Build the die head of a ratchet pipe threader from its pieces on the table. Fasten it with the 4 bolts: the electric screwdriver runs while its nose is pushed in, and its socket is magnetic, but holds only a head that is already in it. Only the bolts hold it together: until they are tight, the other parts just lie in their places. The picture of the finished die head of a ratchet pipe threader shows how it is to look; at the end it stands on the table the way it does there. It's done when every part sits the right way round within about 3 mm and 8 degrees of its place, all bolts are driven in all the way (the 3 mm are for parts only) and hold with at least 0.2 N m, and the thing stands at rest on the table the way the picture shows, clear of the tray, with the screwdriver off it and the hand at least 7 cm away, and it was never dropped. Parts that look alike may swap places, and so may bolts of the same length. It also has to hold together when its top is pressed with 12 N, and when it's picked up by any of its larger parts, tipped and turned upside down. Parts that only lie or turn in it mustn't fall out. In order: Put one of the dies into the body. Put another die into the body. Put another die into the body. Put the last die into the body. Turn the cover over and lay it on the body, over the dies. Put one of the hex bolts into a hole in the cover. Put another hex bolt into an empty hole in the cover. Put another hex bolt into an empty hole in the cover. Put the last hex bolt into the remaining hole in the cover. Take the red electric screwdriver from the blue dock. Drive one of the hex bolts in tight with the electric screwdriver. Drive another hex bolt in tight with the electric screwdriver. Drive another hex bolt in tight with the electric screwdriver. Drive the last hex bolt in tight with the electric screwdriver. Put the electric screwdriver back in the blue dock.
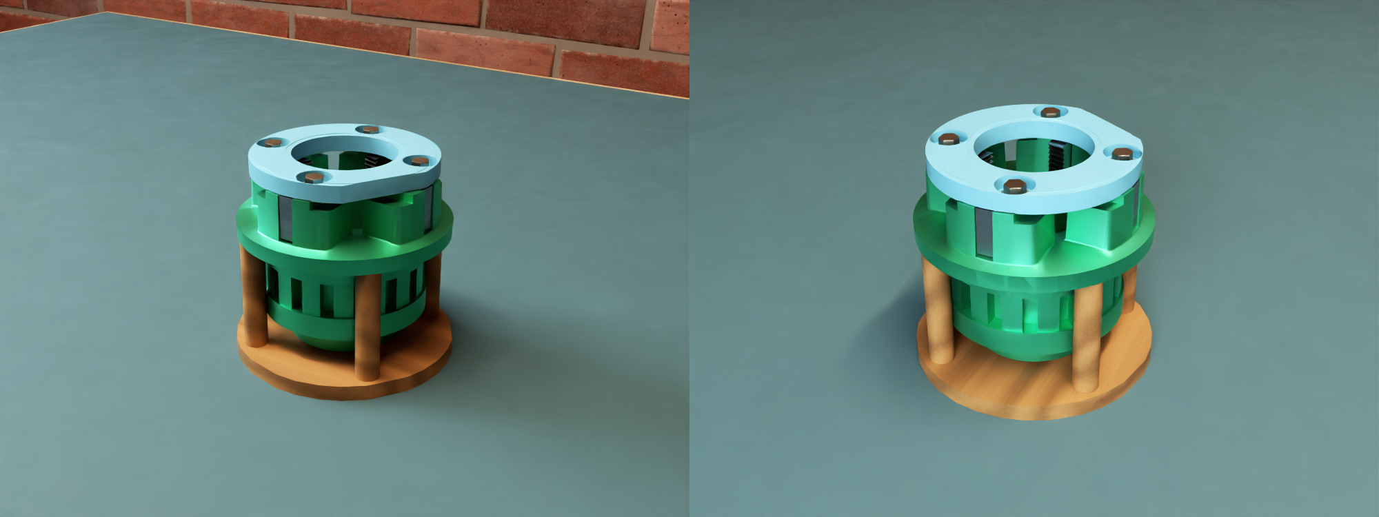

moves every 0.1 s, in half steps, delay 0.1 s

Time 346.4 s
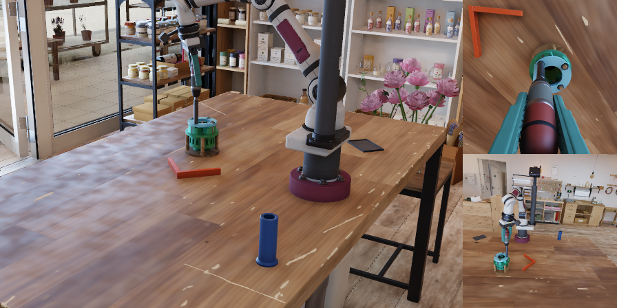C519 R478605721516599506469500595032

hold
R500512500
R500512500
R500514500
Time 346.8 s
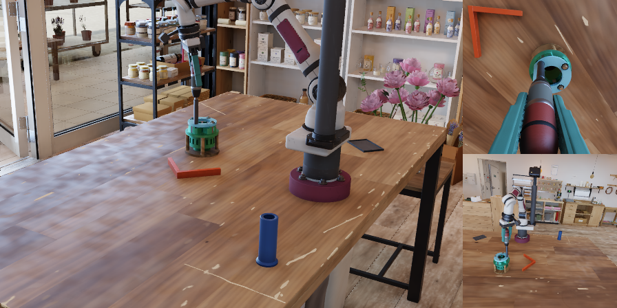C519 R478605721516599506469500595032

hold
R500512500
hold
hold
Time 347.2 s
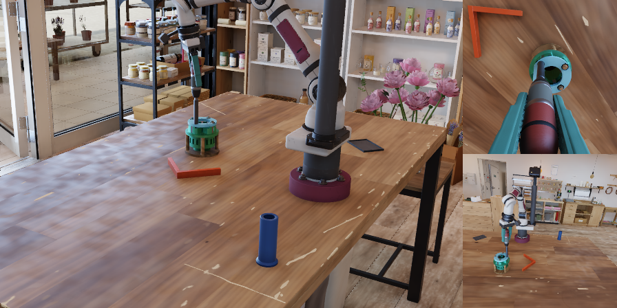C519 R478605721516599505469500595032

hold
R500512500
hold
hold
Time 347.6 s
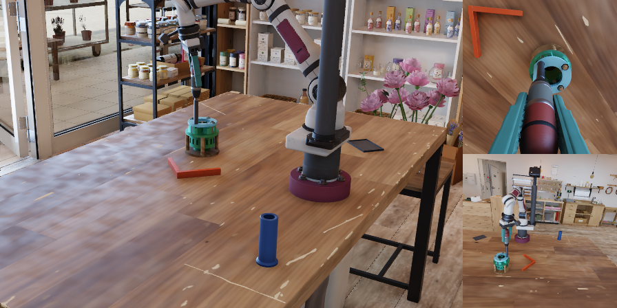C519 R478605721516599505469500595032

hold
R500512500
hold
hold
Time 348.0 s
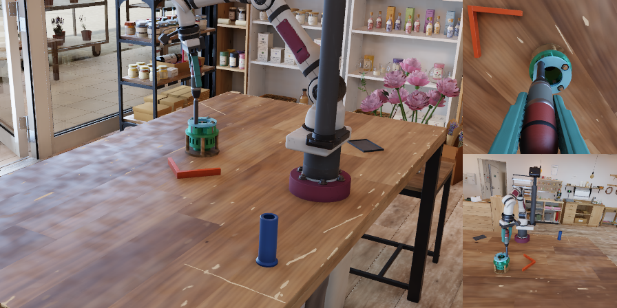C519 R478605721516599505469500595032

hold
R500510498500500500500
hold
hold
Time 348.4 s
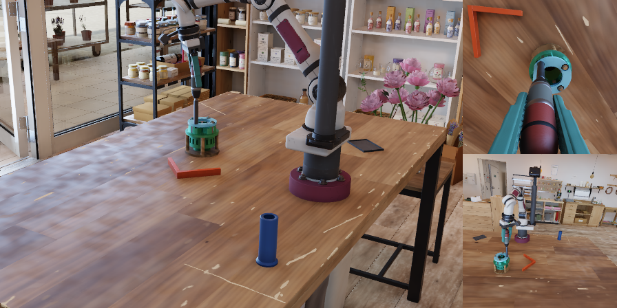C519 R478605721516598506469500595032

hold
R500506500
R502500500
R502486500
R500472502
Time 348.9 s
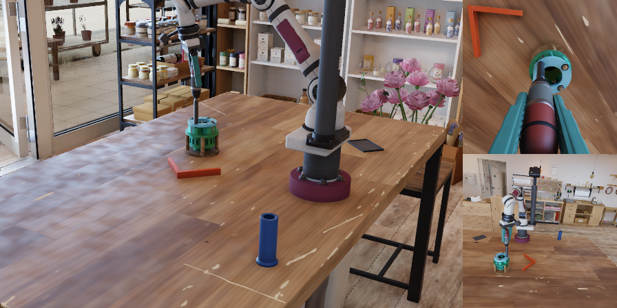C519 R478605721516599506469500595032

R502466509
R508472520
R517484536
R524494548
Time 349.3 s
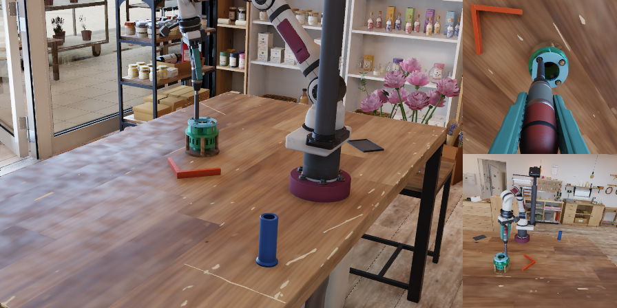C519 R479599723516599505469500595032

R529498553
R529498553
R524498542
R516500528
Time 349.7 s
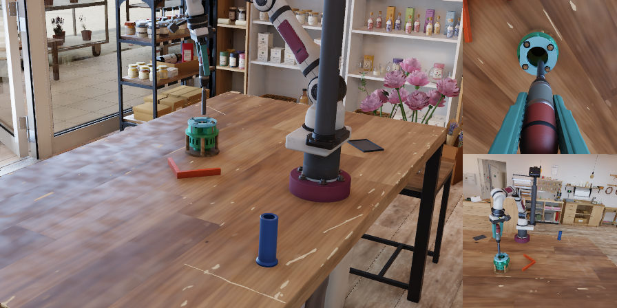C519 R484599734516599505469500595032

R507500514
hold
R500498500
hold
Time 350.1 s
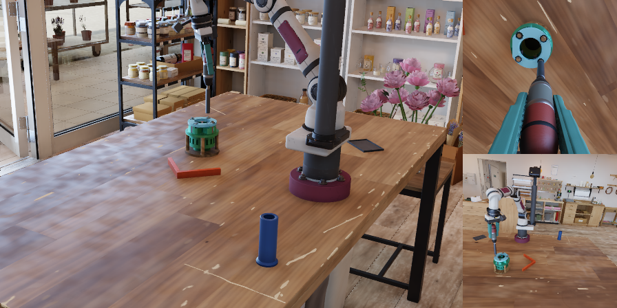C519 R486599738516599505469500595032

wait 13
R502502500
R504506499
R504508499500498502500
R502508500
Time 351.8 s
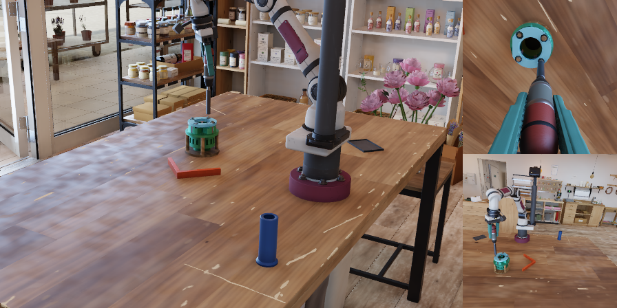C519 R487600738516599505469500595032

R500510502
R502510500
R502508500
R500508500
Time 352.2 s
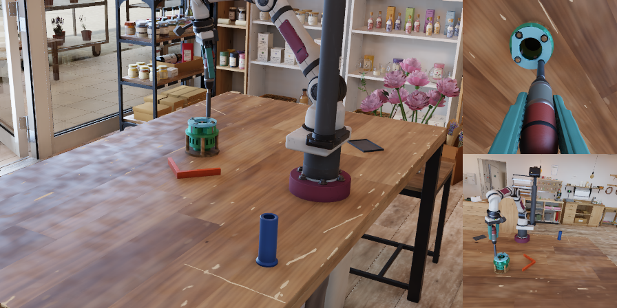C519 R487602738515599505468500595032

R500512500
R500514502
R502514500
R502510502
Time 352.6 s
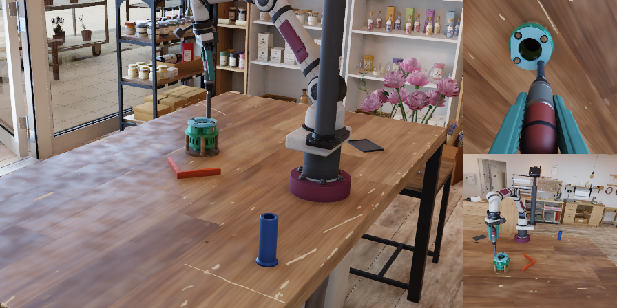C519 R487604738515599505468500595032

R502510502
hold
R502508500
R502510500
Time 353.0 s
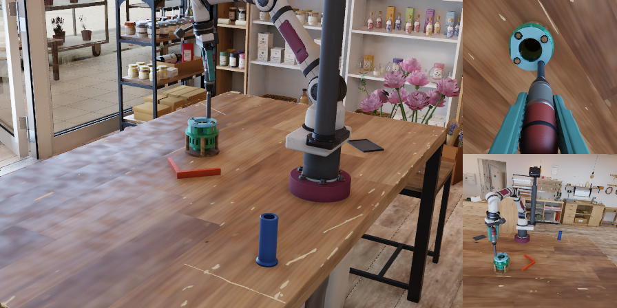C519 R487604738515599505468500595032

hold
hold
hold
hold
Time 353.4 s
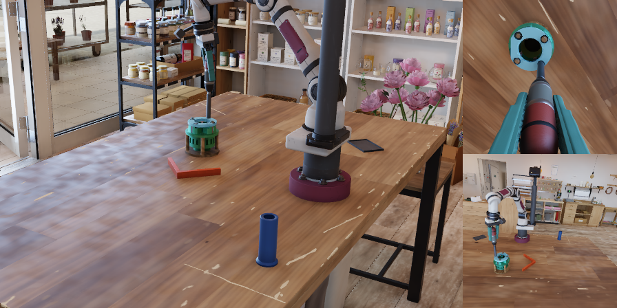C519 R487604738515599505468500595032

R500510502
hold
R502510500
hold
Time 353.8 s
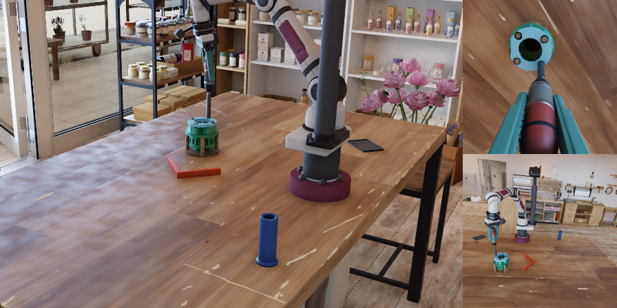C519 R487604738515599505468500595032

hold
R502510500
R502512500
hold
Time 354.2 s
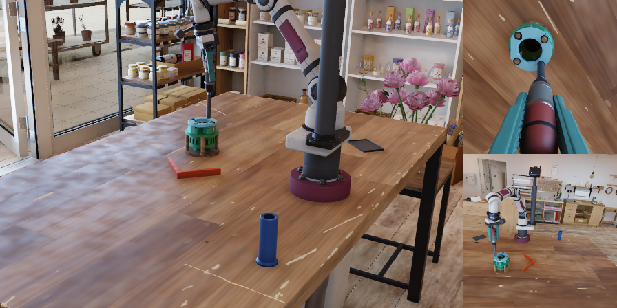C519 R487605738515599505468500595032

hold
R500512500
hold
hold
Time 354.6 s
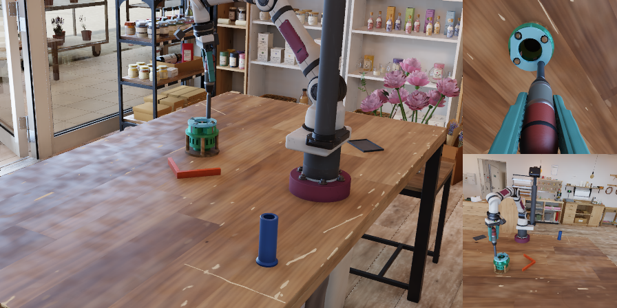C519 R487605738515599505468500595032

hold
hold
R500512500
hold
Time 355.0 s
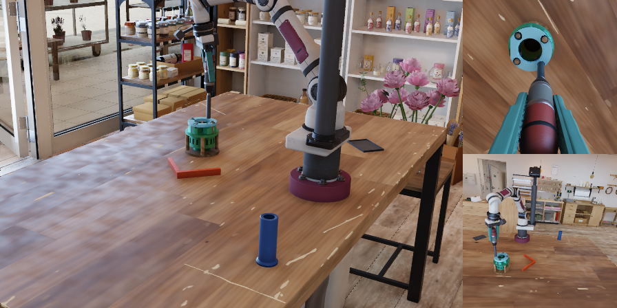C519 R487605738515599505468500595032

R502512502
R502512502
hold
R500512500
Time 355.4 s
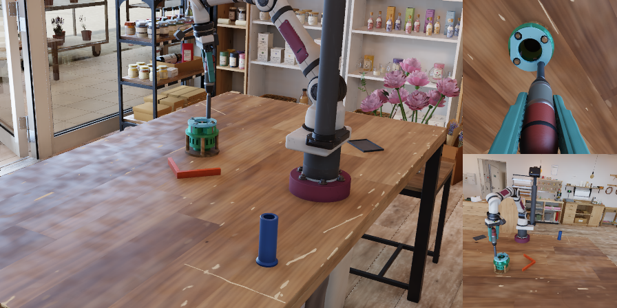C519 R487605738515599505468500595032

hold
hold
R500512502
hold
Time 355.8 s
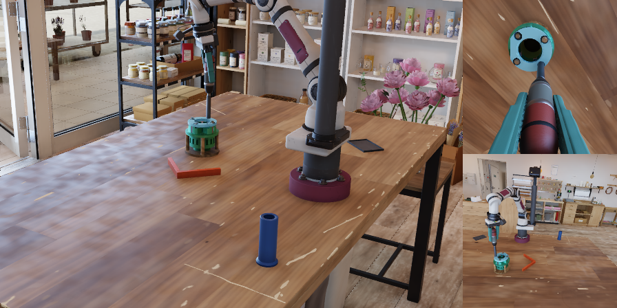C519 R487605738515599505468500595032

hold
R502514502
R502512502
hold
